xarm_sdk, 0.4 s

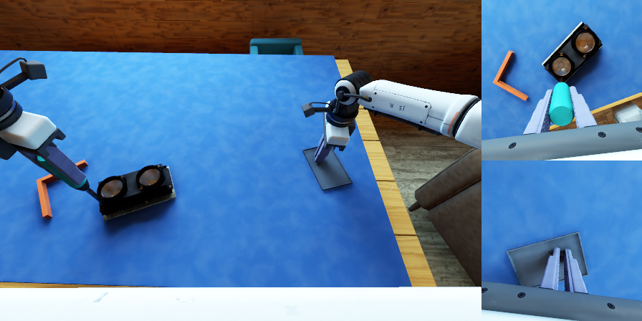R 553 -245 15, 0 1 -100, 99 -16 0, 10. L 386 355 190, 0 -1 -100, -28 -96 1, 33. Base. Head 0 56. Camera 140 -1 606, 56 0 -83, 0 -100 0
right.set_servo_cartesian([553.4, -244.8, 15.1, -179.8, -0.4, 80.6])
right.set_gripper_position(65)
left.set_servo_cartesian([386.0, 354.5, 190.2, 179.7, -0.3, -16.2])
left.set_gripper_position(222)
base.move(0.0, 0.0, 0.0)
head.move(-0.1, 56.0)

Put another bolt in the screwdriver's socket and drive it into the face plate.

right.set_servo_cartesian([554.3, -245.1, 13.4, -179.8, -0.4, 80.5])
right.set_gripper_position(67)
left.set_servo_cartesian([384.5, 355.3, 184.9, 179.6, 0.5, -16.3])
left.set_gripper_position(3)
base.move(0.0, 0.1, 0.0)
